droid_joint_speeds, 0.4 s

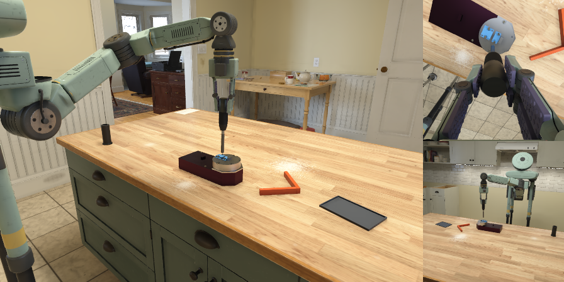R joints -14 118 86 78 63 99 -95, 707 -270 1030, 0 0 -100, 46 -89 0, 29. Torso joints 615. Base. Camera 12 -884 1222, 68 66 -32, 69 -72 -1

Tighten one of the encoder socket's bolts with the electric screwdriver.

[0.01, -0.01, 0.01, 0.01, 0.01, -0.01, -0.01, 1.00, 0.000, 0.000, 0.000, 0.000]
